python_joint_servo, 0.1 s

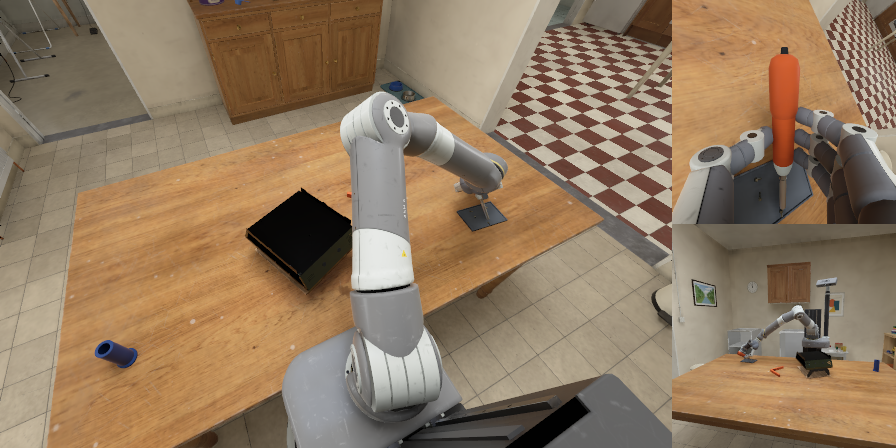R joints 16 58 -59 104 109 41 -48, 450 -631 90, 38 -60 -70, -41 -79 46, 23, tips 0 -24 175, 30 21 178, 0 21 178, -30 23 178. Torso joints 674. Base. Camera 8 124 776, 56 -26 -79, -42 -91 0
arm.servo_j([0.279, 1.012, -1.022, 1.809, 1.898, 0.710, -0.831])
arm.gripper.move(0.023)
arm.move_thumb(0.000, -0.024, 0.175)
arm.move_index(0.030, 0.021, 0.178)
arm.move_middle(0.000, 0.021, 0.178)
arm.move_ring(-0.030, 0.023, 0.178)
torso.move(0.674)
base.move(0.000, 0.000, 0.000)

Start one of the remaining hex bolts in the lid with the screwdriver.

arm.servo_j([0.301, 1.000, -1.009, 1.809, 1.853, 0.733, -0.822])
arm.gripper.move(0.008)
arm.move_thumb(0.000, 0.000, 0.165)
arm.move_index(0.030, 0.009, 0.174)
arm.move_middle(0.000, 0.008, 0.173)
arm.move_ring(-0.030, 0.011, 0.174)
